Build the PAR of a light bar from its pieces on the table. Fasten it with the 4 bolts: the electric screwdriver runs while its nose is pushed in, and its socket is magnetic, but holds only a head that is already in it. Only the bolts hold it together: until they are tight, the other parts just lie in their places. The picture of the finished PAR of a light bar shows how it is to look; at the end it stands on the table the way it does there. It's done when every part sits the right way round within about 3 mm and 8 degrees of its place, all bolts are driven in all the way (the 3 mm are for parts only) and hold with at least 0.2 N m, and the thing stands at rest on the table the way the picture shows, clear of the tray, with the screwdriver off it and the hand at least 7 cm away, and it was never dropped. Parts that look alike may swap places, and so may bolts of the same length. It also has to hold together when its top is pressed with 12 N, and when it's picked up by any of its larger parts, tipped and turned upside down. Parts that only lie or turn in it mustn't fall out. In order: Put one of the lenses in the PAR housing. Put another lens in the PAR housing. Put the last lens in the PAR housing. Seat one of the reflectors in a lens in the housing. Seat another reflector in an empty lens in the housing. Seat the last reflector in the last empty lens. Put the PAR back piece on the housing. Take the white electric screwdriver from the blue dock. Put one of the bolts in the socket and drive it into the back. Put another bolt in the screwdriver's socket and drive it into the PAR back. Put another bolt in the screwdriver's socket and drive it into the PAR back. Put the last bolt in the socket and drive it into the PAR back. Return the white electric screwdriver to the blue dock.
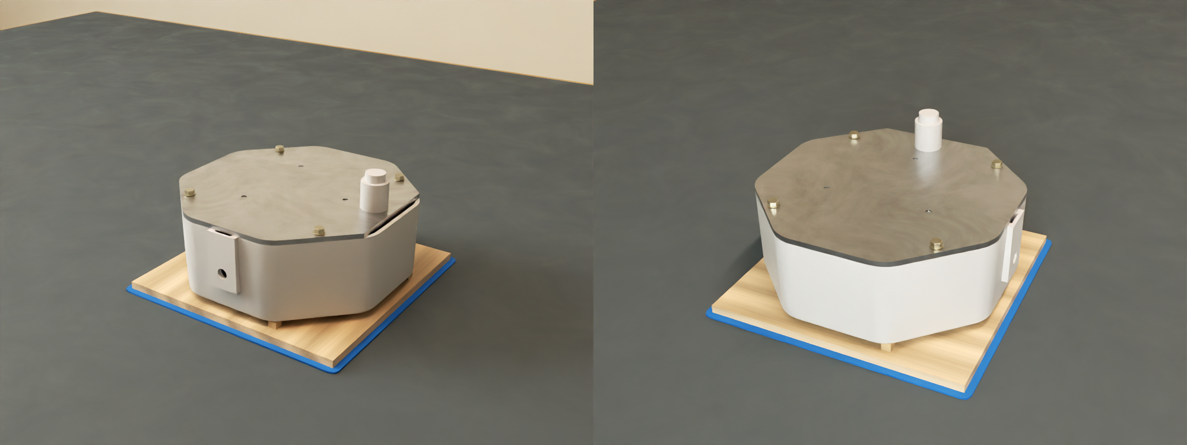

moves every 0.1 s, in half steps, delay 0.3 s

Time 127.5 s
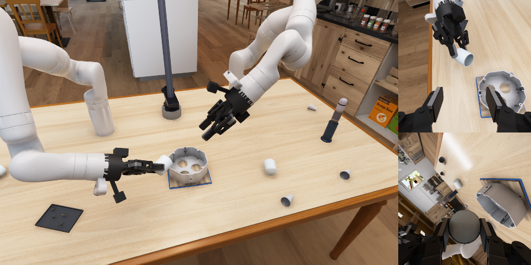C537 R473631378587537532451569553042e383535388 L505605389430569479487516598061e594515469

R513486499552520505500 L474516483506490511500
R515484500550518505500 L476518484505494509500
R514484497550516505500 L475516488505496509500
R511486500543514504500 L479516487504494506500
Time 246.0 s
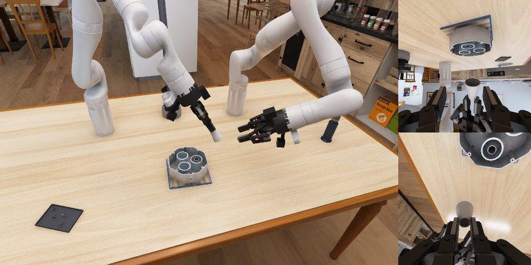C537 R512615410550586492478522595016e427498460 L540622411414549513484497401052e586525450

R441554485505500547500 L574516581487504473500
R451552487506500539500 L577518584487504473496
R465550491504500527500 L577516584487506473500
R480546492502500518500e550534494 L573516582487506473500
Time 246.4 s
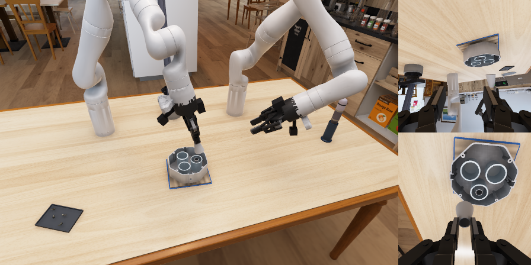C537 R500626407520598496473509596016e442504460 L554623423422562509482492402059e586516461

R491536496 L573512582488506471500
R498526499501500503500 L572510584488506471500
R500516500 L572508584489506472500
R500508500 L570510584489506472500
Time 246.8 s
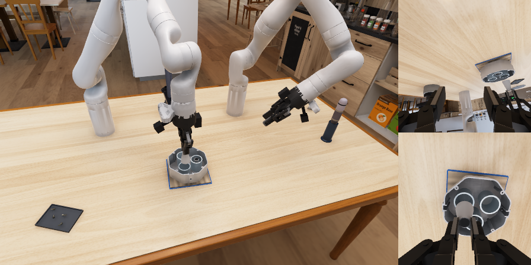C537 R492636404499600499472501596016e454512458 L570627441434575504477485404055e584507475

L570512584489506472500
L571512586489506472500
L574512585490506470500
L575514581490506470500
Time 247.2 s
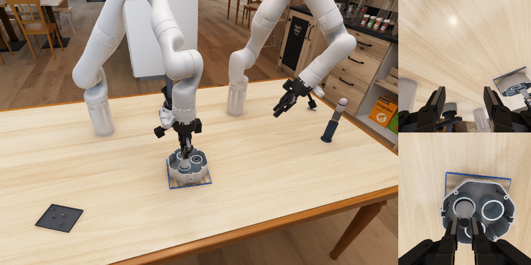C537 R492639404498600499472500596016e457514458 L585629458450587499470482406055e580500488

L572514580492506471500
L570512584492506471500
L567510582492506471500
L564510577493506474500
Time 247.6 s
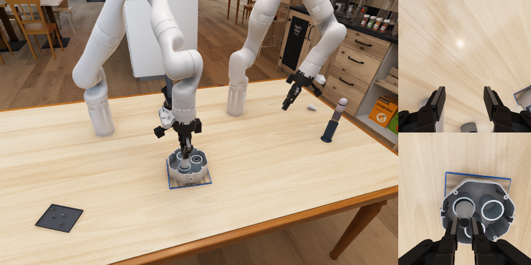C537 R492639404498600499472500596016e457514458 L600632475468595493462481409055e576496500

L562510572492506476500
L565508571492506476500e504498534
L565510569495506474500e510500540
L562512565494504476500e515502544
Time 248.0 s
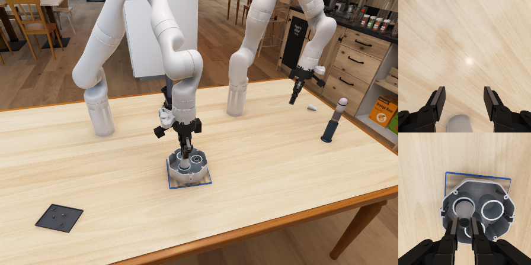C537 R492639404498600499472500596016e457514458 L615634492486598488455483412055e574495508

L557512563495504479500e518504546
L553512562495504479500e519504550
L550512558495504479500
L546510559495504479500e513506559
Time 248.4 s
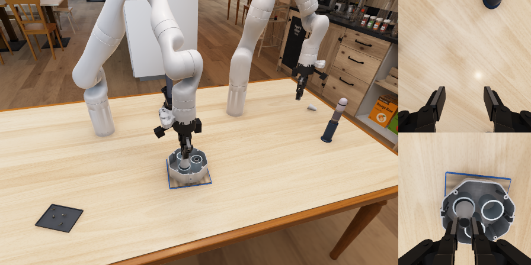C537 R492639404498600499472500596016e457514458 L628636506502599484449487415055e576495515

L546508559495504479500e511508571
L548510558495504479500e511514582
L553512557495504479500e512518591
L549518551495504481500
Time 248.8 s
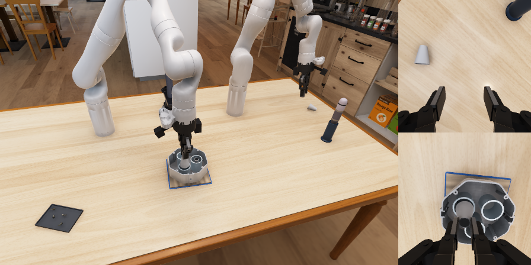C537 R492639404498600499472500596016e457514458 L639639519516597481444493417055e580496526

L546526546496502483500
L538534530496502488500
L527540513497502492500
L515538500
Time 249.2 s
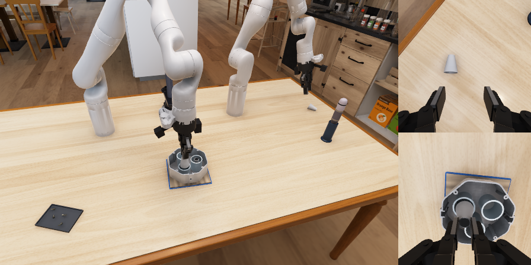C537 R492639404498600499472500596016e457514458 L649641530528593477441498419055e583499543

L508530497
L501516496
L499506497
hold
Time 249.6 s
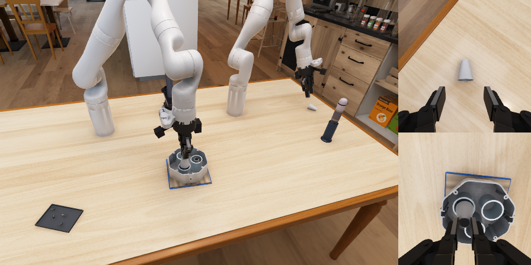C537 R492639404498600499472500596016e457514458 L655649534533591475440500420055e590506556

hold
hold
hold
hold
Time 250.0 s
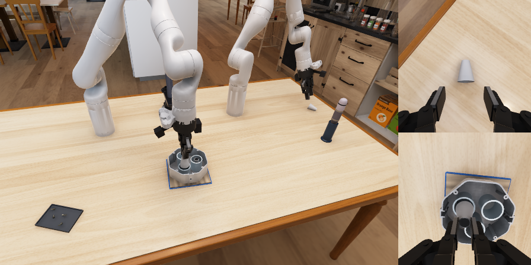C537 R492639404498600499472500596016e457514458 L655651534534591475440500420055e591508559

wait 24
L501502498
L501510498
R500502500 L500520494
R501502498 L502528494
R499510497 L506532491501498498500
R499522497 L507534494
R497534501 L507534492
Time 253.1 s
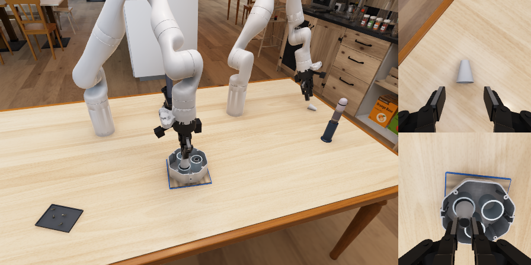C537 R492639404498600499472500596016e457514458 L655653534534591475440500420055e592509561

R499540502 L511532494500500500500
R500538500 L509526493
R500534500 L509518495
R500522500 L505510498
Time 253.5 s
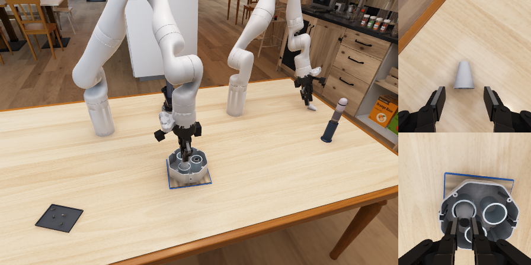C537 R492644404498600499472500596016e459516456 L657660532534591476441501420055e597516568

R498514499
hold
R500502500
L500500500500500500469
